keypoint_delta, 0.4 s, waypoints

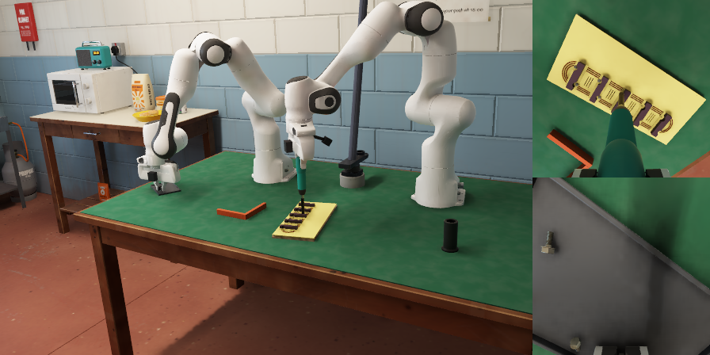R -492 713 2180, 0 100 0, 87 0 -50, 6. L 82 521 1766, -1 100 0, 20 0 -98, 34. Camera 729, -2 30 95, 100 7 0

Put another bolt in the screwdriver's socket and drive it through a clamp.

R510496505504499496494499503 L500499500493500532507500467
